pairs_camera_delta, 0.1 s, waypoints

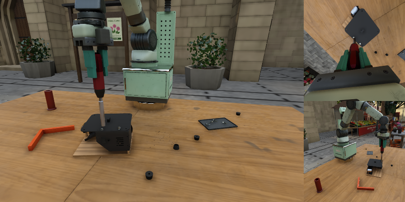R -156 -82 470, 0 95 31, 54 -27 80, 30. Camera 353, 0 -95 -32

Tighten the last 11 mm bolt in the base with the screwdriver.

position x=+35 y=-8 z=+5 rotation rx=+0.0 ry=-0.1 rz=+0.0 grip=-30
